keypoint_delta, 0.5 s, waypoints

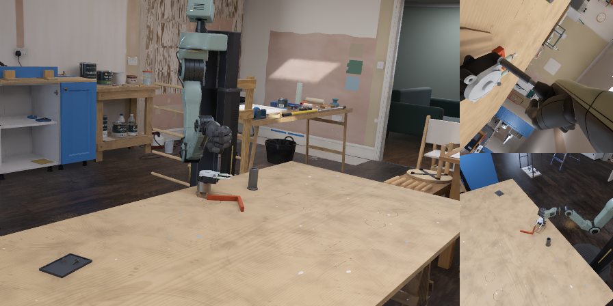R -43 399 1893, -33 6 -94, 94 3 -33, 0, tips 44 75 123, 27 47 79, 7 47 79, -13 44 72. Base. Camera 615, 1 22 98, 100 -7 0

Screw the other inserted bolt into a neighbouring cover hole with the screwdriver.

R500508500500500500500500500t499503498i501508490m499509493r500509494
